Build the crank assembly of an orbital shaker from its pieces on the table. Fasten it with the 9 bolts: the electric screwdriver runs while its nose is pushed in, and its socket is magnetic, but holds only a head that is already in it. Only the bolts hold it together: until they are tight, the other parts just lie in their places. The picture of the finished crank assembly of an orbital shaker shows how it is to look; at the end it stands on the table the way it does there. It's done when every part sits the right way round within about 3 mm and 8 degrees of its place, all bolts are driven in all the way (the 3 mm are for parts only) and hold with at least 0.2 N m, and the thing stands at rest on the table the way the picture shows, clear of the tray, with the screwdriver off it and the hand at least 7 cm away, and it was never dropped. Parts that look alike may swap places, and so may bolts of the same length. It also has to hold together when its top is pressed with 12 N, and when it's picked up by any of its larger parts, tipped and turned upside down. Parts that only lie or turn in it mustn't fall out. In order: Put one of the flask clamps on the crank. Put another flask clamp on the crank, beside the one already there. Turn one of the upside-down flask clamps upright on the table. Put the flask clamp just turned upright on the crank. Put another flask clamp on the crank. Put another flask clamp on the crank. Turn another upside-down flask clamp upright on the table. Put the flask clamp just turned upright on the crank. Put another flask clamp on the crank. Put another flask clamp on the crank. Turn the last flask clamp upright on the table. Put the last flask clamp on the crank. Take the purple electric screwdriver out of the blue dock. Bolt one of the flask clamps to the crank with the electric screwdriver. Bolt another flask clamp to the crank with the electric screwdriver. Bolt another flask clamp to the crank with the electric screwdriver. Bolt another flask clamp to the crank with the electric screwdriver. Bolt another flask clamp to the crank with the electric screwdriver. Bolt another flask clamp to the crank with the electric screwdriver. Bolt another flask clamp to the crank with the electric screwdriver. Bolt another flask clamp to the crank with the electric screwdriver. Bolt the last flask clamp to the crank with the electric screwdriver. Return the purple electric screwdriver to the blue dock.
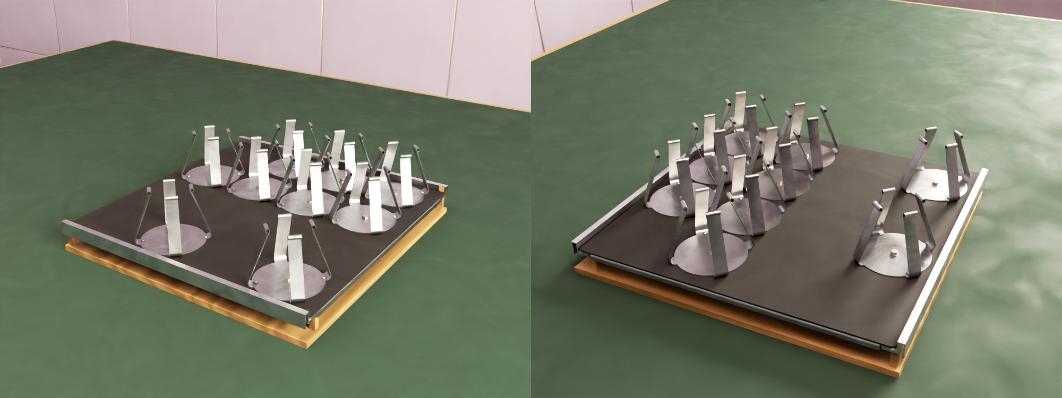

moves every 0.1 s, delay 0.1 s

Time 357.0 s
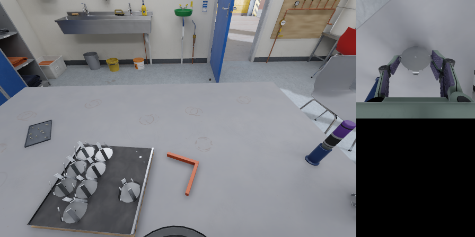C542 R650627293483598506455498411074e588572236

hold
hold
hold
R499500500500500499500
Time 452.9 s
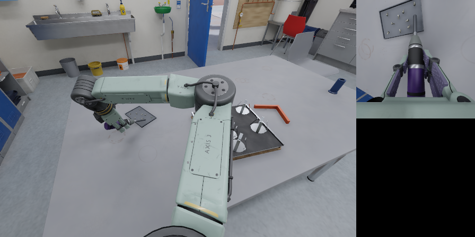C542 R439618372508592538562525425032e522557331

R510500506500498500500
R511501506500497500500
R510502505500497500500
R506503504
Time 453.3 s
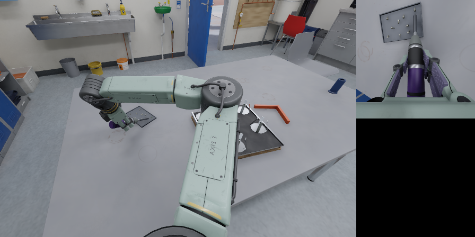C542 R443619375507592538564525428032e527558330

R504505502501499500500
R502505501
R501504500
R500501500499500500500
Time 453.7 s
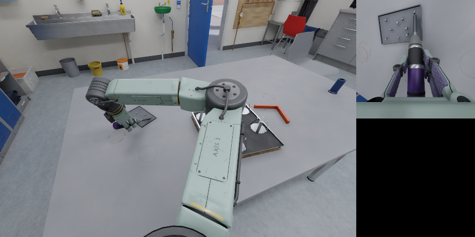C542 R445621376506592539566526429032e529559329

hold
hold
hold
hold
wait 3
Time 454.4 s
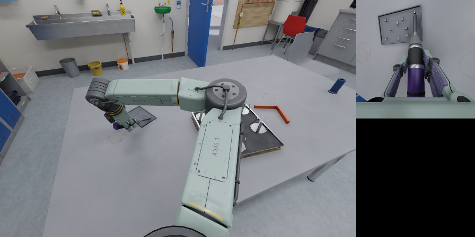C542 R445621376506592539566526429032e528559329

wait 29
R500501501499501501500
R500501503499502501500
R501501503499502501500
R501500503
R501500502
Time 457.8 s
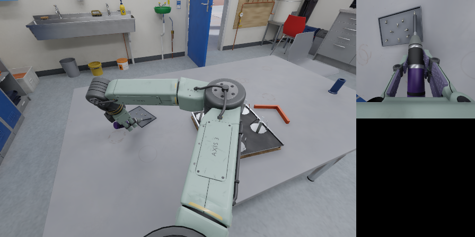C542 R445621377507592540564526428032e528559330

R501500502
R502501502
R502501502
R502500502
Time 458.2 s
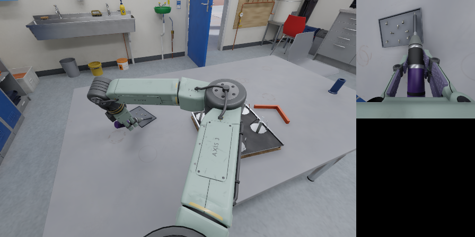C542 R446621378507592540564526428032e528559329

R502500503
R502500503
R501500502
R501500502
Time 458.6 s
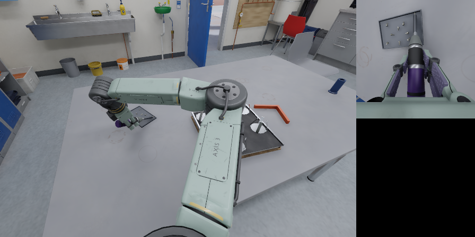C542 R447621379507592539564526428032e529559329

hold
R501500501
R502499502
hold
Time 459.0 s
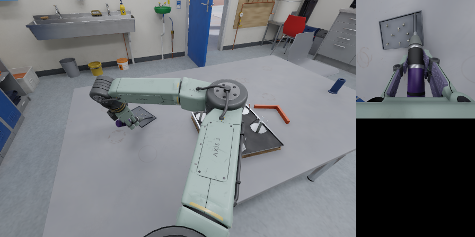C542 R447621379507592539564526428032e529559329

R501499501
hold
hold
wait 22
R500496500
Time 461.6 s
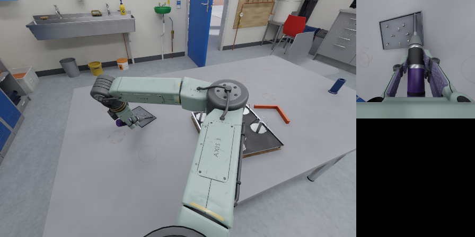C542 R447621380506592539564526428032e529559329

R499490498
R505479499497502502500
R515468499493503504500
R526465500490505507500
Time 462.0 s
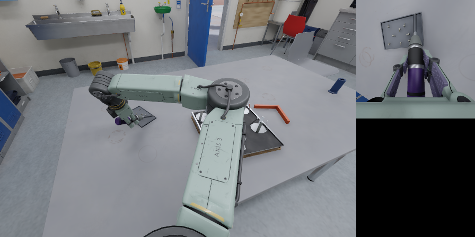C542 R448617379506593537563525427032e530557328

R533467500488506509500
R537470501486506510500
R539471502485506510500
R541472502486507510500
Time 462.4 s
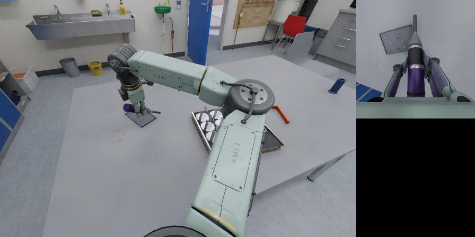C542 R460603379496598520554519418032e541556323

R543472502486507511500
R545472502487506512500
R547472502488506513500e521509487
R547474500489505513500
